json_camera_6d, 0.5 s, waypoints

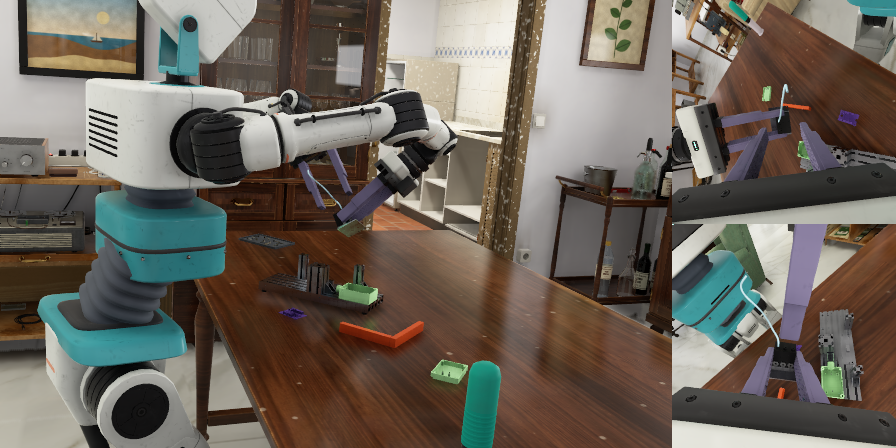R 25 -12 1513, -75 66 11, 36 26 89, 35. L -5 -60 1540, 35 85 -39, -87 45 21, 57. Base. Camera 1292, 7 -97 -21
{"right": {"position": [0.025, -0.012, 1.513], "rotation": [-0.558, -0.707, 0.433, 0.360, 0.264, 0.895], "gripper": 0.035}, "left": {"position": [-0.005, -0.060, 1.540], "rotation": [-0.356, -0.269, -0.895, -0.866, 0.454, 0.208], "gripper": 0.057}, "base": [0.000, 0.000, 0.000]}

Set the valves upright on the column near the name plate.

{"right": {"position": [0.025, -0.013, 1.513], "rotation": [-0.558, -0.708, 0.433, 0.360, 0.264, 0.895], "gripper": 0.025}, "left": {"position": [0.004, -0.041, 1.530], "rotation": [-0.356, -0.253, -0.899, -0.867, 0.448, 0.218], "gripper": 0.042}, "base": [0.000, 0.000, 0.000]}
